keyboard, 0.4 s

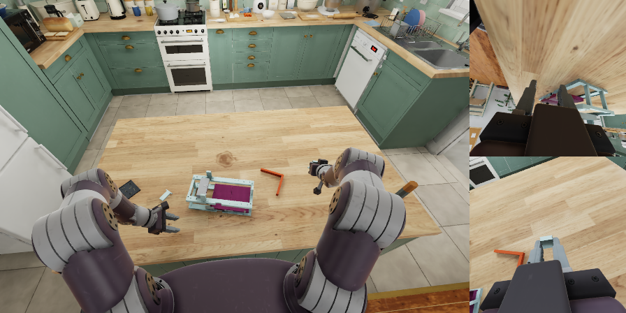R 383 762 588, 9 64 76, 99 0 -12, 22. L -257 859 340, 55 82 16, -23 -3 97, 44. Base. Camera 934, 0 76 65, 100 0 0

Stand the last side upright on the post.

R> x3 L> a4 f3 q6 l5
